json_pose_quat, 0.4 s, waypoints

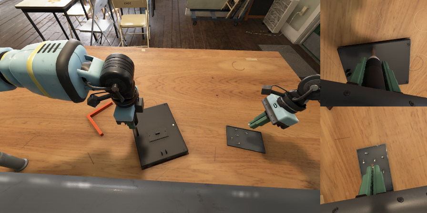R 450 -342 95, -7 35 -93, 98 -14 -13, 2. L 413 110 145, 0 0 -100, 100 1 0, 31. Base. Head 3 54. Camera 180 4 558, 59 3 -81, 5 -100 0
{"right": {"position": [0.450, -0.342, 0.095], "rotation": [0.159, -0.750, -0.636, -0.089], "gripper": 0.002}, "left": {"position": [0.413, 0.110, 0.145], "rotation": [0.001, -0.705, -0.709, -0.001], "gripper": 0.031}, "base": [0.000, 0.000, 0.000], "head": [0.051, 0.941]}

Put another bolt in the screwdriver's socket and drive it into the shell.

{"right": {"position": [0.455, -0.262, 0.111], "rotation": [0.344, -0.649, -0.637, -0.234], "gripper": 0.004}, "left": {"position": [0.412, 0.110, 0.142], "rotation": [0.000, -0.705, -0.709, 0.000], "gripper": 0.001}}
